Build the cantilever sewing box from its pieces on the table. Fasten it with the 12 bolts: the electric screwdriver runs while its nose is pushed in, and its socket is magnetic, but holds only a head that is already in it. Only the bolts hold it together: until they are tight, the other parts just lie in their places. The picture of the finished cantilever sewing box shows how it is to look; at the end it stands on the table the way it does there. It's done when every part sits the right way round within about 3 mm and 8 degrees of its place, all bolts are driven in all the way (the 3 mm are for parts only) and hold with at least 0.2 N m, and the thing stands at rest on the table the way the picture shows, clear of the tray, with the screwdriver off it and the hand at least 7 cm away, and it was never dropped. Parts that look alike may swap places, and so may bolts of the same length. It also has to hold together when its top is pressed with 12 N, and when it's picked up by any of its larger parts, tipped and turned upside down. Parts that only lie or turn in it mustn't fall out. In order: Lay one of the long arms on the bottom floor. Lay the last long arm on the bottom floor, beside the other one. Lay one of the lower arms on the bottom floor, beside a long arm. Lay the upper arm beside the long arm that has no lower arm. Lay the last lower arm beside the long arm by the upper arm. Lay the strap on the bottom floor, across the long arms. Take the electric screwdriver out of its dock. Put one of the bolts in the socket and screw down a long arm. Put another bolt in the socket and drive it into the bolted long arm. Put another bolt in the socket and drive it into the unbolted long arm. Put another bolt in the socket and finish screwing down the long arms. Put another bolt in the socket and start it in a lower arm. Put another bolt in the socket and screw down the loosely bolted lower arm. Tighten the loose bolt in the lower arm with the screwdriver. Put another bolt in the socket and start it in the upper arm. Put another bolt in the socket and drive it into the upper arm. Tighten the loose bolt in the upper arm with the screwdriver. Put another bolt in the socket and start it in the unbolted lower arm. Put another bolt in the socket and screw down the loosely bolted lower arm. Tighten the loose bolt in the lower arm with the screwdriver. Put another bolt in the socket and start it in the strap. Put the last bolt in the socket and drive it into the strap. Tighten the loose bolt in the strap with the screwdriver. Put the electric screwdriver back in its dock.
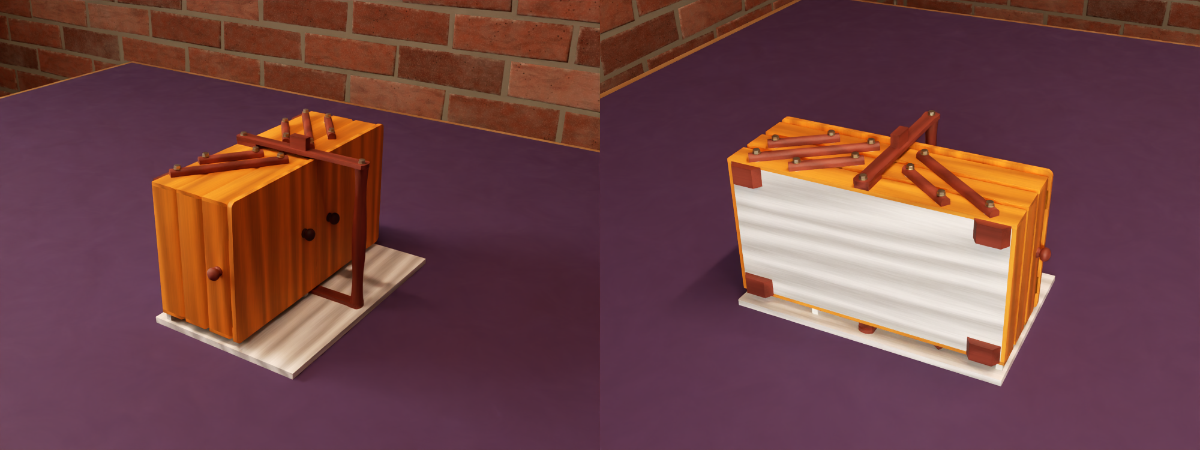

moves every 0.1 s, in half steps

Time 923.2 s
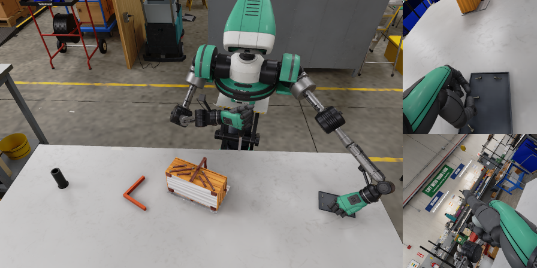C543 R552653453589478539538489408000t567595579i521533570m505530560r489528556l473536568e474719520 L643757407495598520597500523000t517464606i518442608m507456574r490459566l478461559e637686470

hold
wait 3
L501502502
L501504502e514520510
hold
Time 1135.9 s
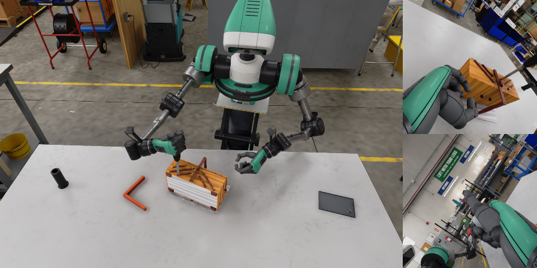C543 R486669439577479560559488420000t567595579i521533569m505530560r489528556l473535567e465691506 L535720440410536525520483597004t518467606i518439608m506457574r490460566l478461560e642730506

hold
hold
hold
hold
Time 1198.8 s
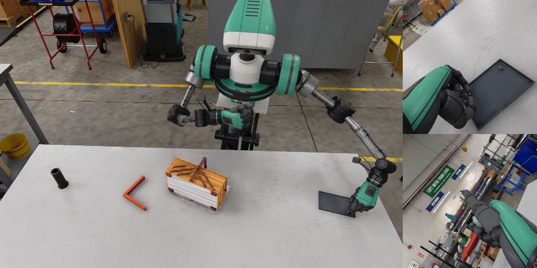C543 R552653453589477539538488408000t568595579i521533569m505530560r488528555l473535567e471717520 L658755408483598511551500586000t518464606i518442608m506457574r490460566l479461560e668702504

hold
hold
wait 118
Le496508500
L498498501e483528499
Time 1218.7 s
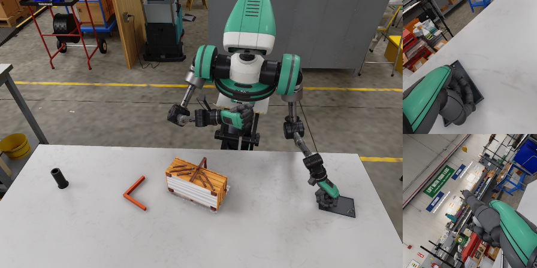C543 R552653453589477540538488408000t568595579i521533569m505530560r488528555l473535567e471717520 L633760411491598481412501547000t517457606i519448607m506455563r490457556l478458551e622740514

L501506502500508500500
L503504505500518500500
L507504507500530500500
L508504509501536502500
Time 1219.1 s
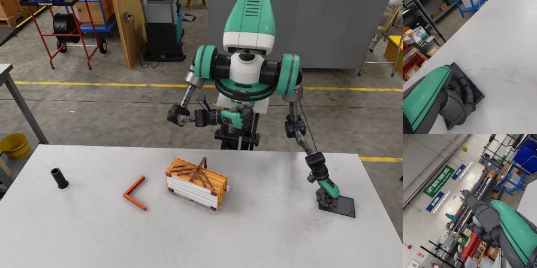C543 R551653454589477540538488408000t568595579i521533569m505530560r488528555l473535567e471718520 L633760412488598483420501560000t517457606i519448607m506455563r490457556l478458551e624740516

L509504506501540502500
L506504506500542500500
L508504505500542500500
L508504505500542500500
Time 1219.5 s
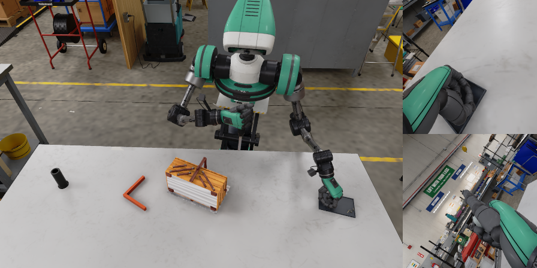C543 R551653454589477540538488408000t568595579i521533569m505530560r488528555l473535567e471718520 L634760413484598487441501581000t517457606i519448607m506455563r490457556l478458551e632739520

L509504504501542502500
L509504504501542502500
L509504504500542500500
L508504502500542500500
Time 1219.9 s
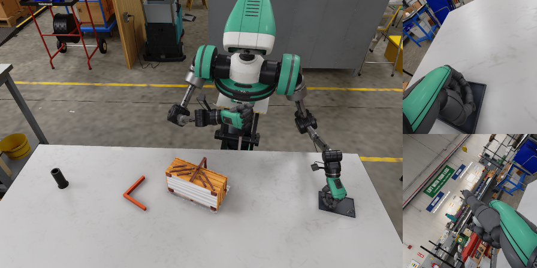C543 R551653454589477540538488408000t568595579i521533569m505530560r488528555l473535567e471718520 L635760413481598492467501594000t517457606i519448607m506455563r490457556l478458551e640736522

L508504502500542500500
L508504502500540500500
L508504502501526502500
L509504504501508502500
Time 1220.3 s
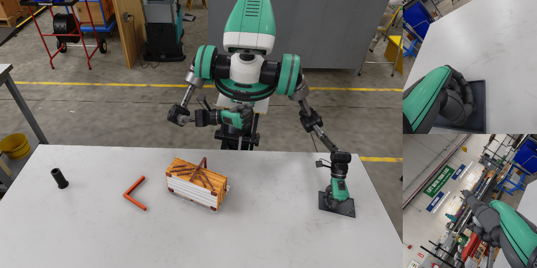C543 R552653453589477539538488408000t568595579i521533569m505530560r488528555l473535567e471718520 L637760413479598497489500599000t517457606i519448607m506455563r490457556l478458551e646733521

L509502504500486500500
L508502505500468500500
L506502506500460500500
L506502506500458500500
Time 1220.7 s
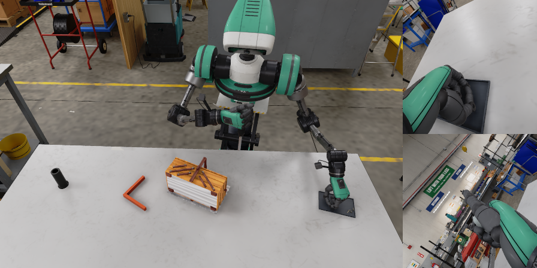C543 R551653454589477540538488408000t568595579i521533569m505530560r488528555l473535567e471717520 L638760414480598492468501595000t517457606i519448607m506455563r490457556l478458551e643735523

L506502506500458500500
L506502506502458499500
L504502507502458499500
L503502505500458500500
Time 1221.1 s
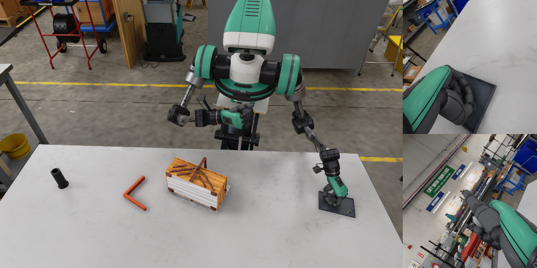C543 R552653454589477540538488408000t568595579i521533569m505530560r488528555l473535567e471717520 L639760415483598487442501581000t517457606i519448607m506455563r490457556l478458551e636738523

L501502506500458500500
L502502508502456499500
L502502508502456499500e472506489
L502502508500458500500
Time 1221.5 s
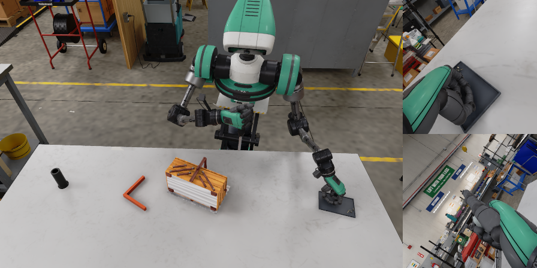C543 R551653453589477540538488408000t568595579i521533569m505530560r488528555l473535567e471717520 L640760416488598483420501560000t517457606i519448607m506455563r490457556l478458551e629740521

L502502508500458500500
L501502506502458499500
L500502507502462499500e483500480
L500502507500466500500
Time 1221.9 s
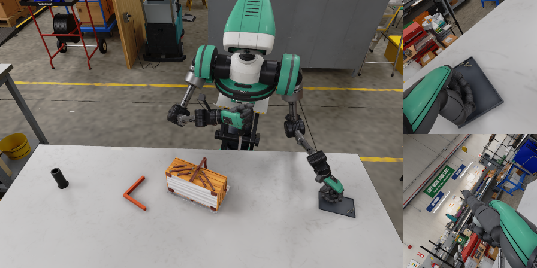C543 R551653453589477540538488408000t568595579i521533569m505530560r488528555l473535567e471718520 L640760417493598480407501536000t517457606i519448607m506455563r490457556l478458551e624740518

L501502506500470500500
L501502506500474500500
L500502504502478499500t504477483i505521484
L500502504502480499500t504480485i504518486
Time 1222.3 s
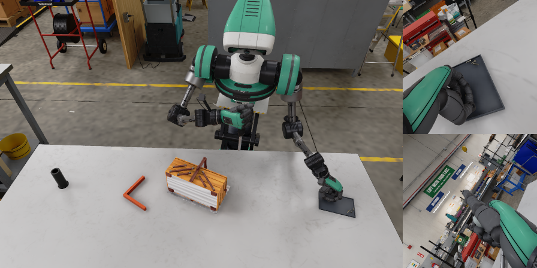C543 R551653454589477540538488408000t568595579i521533569m505530560r488528555l473535567e471718519 L641760418497598479402501519000t517457606i519448607m506455563r490457556l478458551e621740515

L499496503t503482487i503516488m500500501r499500501l500500501
L499490503t503485490i503514491m500500502
L500488500500512500500m500501502r500500502l501501502
L502488499500528500500m500501502
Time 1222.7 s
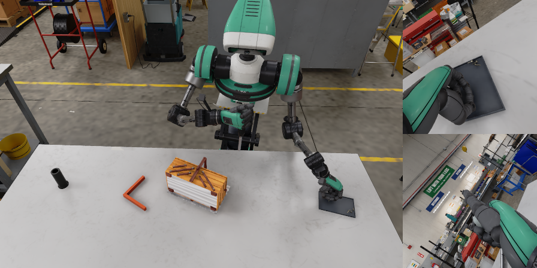C543 R552653453589477540538488408000t568595579i521533569m505530560r488528555l473535567e471718519 L640759418497598480402501521000t517457606i519448608m506456565r490458557l478459552e620740514

L502492496500544500500t503484489i503515490e540500527
L504492495500556500500
L502494496501562502500t503483488i503516489
L501494494499562503500
